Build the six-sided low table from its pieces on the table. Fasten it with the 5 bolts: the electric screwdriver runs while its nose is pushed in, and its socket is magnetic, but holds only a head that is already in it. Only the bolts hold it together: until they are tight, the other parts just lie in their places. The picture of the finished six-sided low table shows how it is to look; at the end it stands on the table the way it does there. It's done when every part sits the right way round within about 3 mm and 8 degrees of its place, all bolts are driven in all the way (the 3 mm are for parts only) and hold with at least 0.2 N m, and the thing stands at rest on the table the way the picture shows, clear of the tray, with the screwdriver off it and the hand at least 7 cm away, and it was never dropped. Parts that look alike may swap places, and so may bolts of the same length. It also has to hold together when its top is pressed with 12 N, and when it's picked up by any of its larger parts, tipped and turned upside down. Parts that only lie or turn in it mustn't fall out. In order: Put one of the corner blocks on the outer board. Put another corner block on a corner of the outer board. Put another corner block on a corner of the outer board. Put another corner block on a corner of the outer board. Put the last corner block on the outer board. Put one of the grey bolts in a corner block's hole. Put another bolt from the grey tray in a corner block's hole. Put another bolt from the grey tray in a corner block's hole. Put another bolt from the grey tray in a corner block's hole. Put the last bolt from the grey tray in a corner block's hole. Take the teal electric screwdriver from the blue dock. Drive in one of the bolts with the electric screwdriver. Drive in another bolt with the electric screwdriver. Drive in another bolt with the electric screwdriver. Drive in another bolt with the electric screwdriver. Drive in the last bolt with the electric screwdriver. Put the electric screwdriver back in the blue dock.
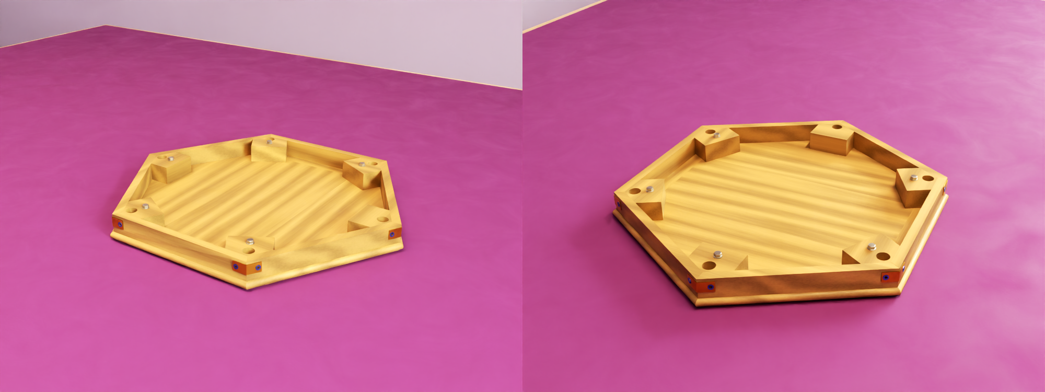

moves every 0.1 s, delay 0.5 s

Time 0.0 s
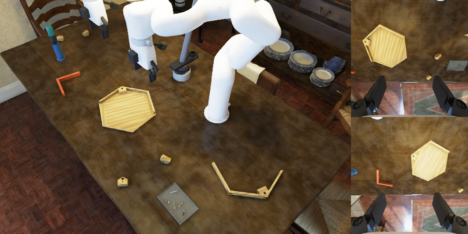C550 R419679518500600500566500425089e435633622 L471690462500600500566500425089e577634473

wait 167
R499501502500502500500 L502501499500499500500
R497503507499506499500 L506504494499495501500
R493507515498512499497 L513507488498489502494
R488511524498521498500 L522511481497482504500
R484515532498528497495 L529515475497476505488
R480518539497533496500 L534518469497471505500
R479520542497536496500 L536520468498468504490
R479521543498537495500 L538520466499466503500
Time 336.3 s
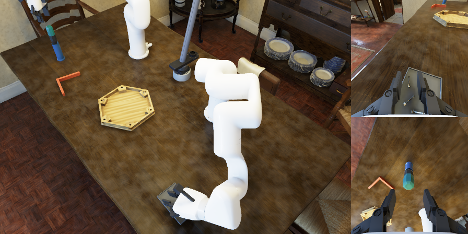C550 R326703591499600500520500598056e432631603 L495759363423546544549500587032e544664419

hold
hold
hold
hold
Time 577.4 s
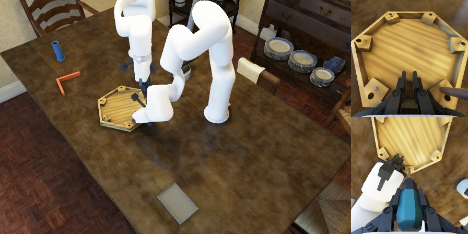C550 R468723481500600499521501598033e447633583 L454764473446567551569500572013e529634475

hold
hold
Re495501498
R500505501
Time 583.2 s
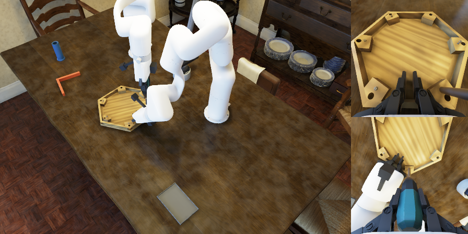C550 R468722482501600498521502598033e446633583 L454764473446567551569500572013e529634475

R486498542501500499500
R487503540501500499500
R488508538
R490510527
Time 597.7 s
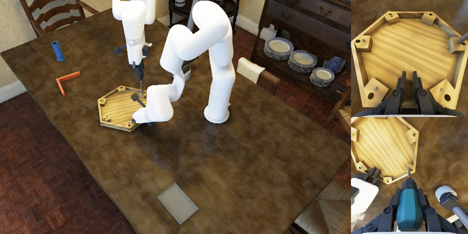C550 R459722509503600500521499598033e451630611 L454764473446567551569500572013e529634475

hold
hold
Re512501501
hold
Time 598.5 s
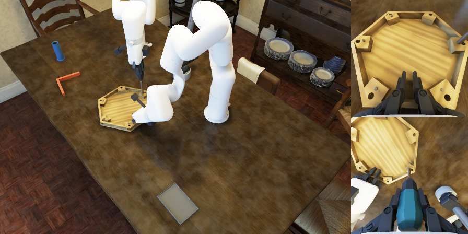C550 R458722509504600500521499598033e453631612 L454764473446567551569500572013e529634475

hold
R500504501
hold
R500504501
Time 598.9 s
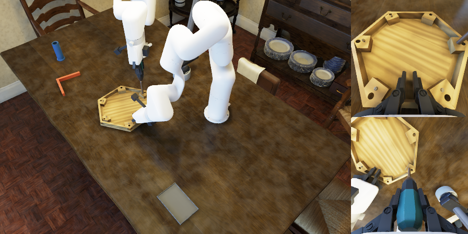C550 R459723509503600500521499598033e454631612 L454764473446567551569500572013e529634475

R500505501
hold
hold
hold
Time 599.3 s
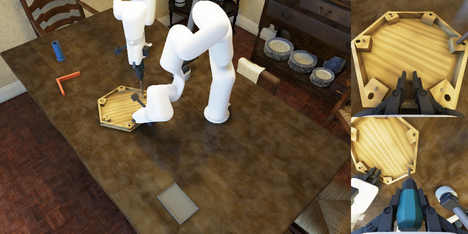C550 R459723509503600500521499598033e454631612 L454764473446567551569500572013e529634475

hold
hold
hold
R500504501
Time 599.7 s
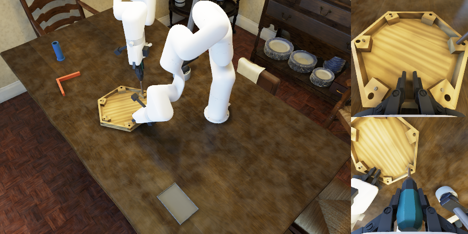C550 R459723509503600500521499598033e454631611 L454764473446567551569500572013e529634475

hold
hold
hold
R500505501
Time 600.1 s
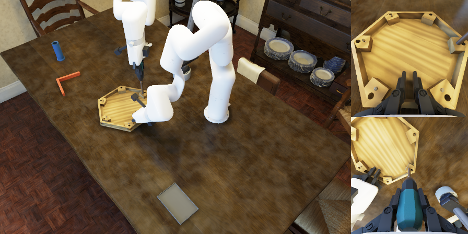C550 R459723510503600500520499598033e454631611 L454764473446567551569500572013e529634475

hold
R500504501
hold
hold
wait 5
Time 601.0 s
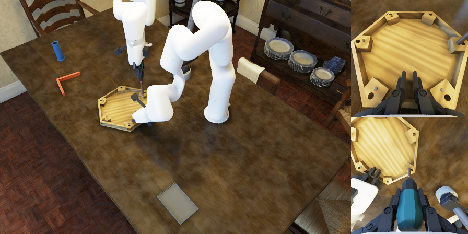C550 R459723509503600500521499598033e454631611 L454764473446567551569500572013e529634475

hold
Re507501500
hold
hold
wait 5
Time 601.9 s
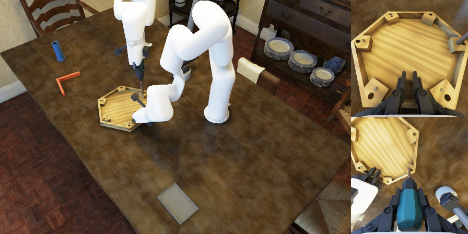C550 R459723509503600500521499598033e456631611 L454764473446567551569500572013e529634475

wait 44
R500502501
R500495501
R498485502
R492473504
R482466506
R467474512
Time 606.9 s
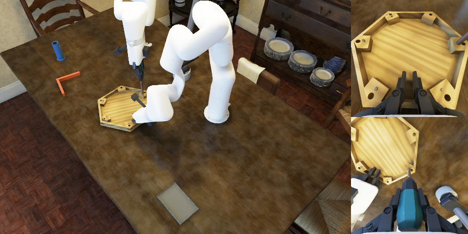C550 R459723509503600500521499598033e456631612 L454764473446567551569500572013e529634475

R456485517
R451490519
R452490519
R452491519
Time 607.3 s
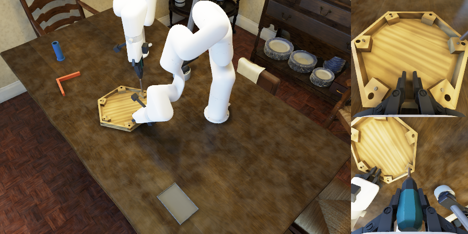C550 R457716511503600500521500598033e458632616 L454764473446567551569500572013e529634475

R451492520
R453492520
R452492520
R452492519
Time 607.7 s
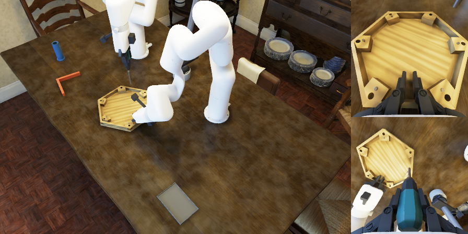C550 R441710517504600500521499598033e459633620 L454764473446567551569500572013e529634475

R453493518
R454494518
R453493517
R455493517
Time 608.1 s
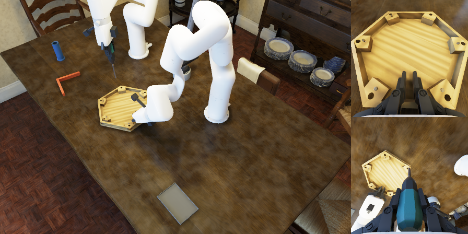C550 R419707526504600500521499598033e460634622 L454764473446567551569500572013e529634475

R461494515
R471496511
R482497507
R491498503
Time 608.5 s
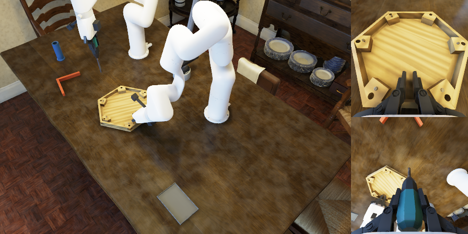C550 R399704534504600500521499598033e458633619 L454764473446567551569500572013e529634475

hold
hold
hold
hold
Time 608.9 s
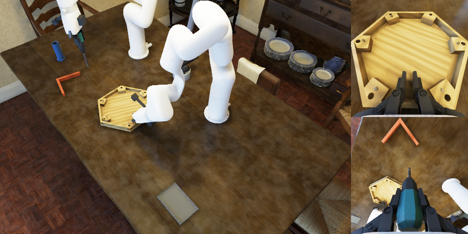C550 R384702539504600500521499598033e455631616 L454764473446567551569500572013e529634475

hold
hold
hold
hold
hold
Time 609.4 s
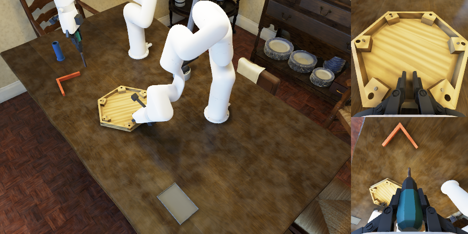C550 R383702539503600500521499598033e455631616 L454764473446567551569500572013e529634475

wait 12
L501504500
L501497500
L500487500499500499505
L493471500500501499500
L483463500501503498511
L469469500502506495500
L458480502502509491514
L453489502500510486500
R500499500 L454494500498510482517
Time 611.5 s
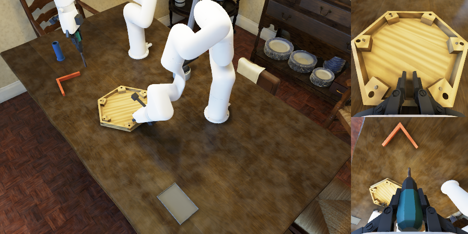C550 R383702539503600500521499598033e455631616 L454762473447568551569500572012e531634475

L459499498494509480500
L467504495489507478516
L470506491484504478500
L471506487480502478500e461528514
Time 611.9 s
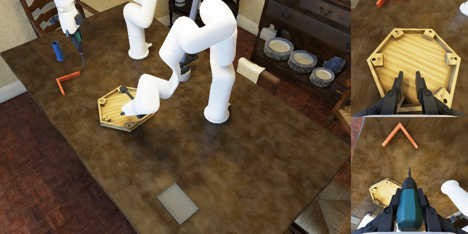C550 R383702539503600500521499598033e455631616 L440750473458571556575492566034e529634476

L476508483477500479500
L479507484477499483500
L486509488483499489500
L493510493490499495500
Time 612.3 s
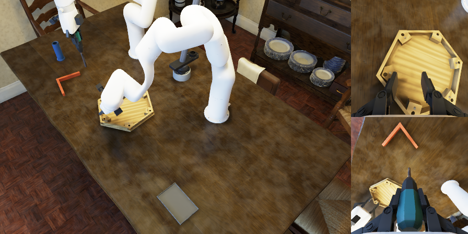C550 R383702540503600500521499598033e455631616 L424750471489585551577475559056e512643478

hold
L499501500499500500500
hold
hold
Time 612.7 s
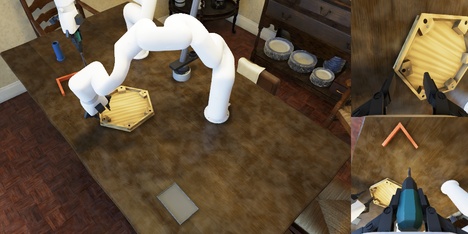C550 R383702539503600500521499598033e455631616 L414753465514596522569474567056e498655483

L500500500
hold
hold
hold
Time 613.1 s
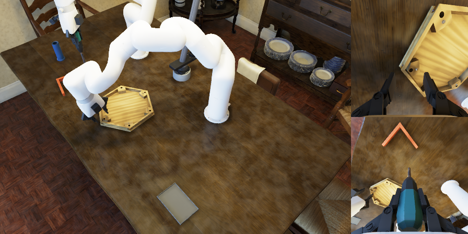C550 R383702540503600500521499598033e455631616 L413755464517597517568476569056e497656484

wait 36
L500501500
L501503500
L502505500
L502506501
L501506501
L501506501
L502506501
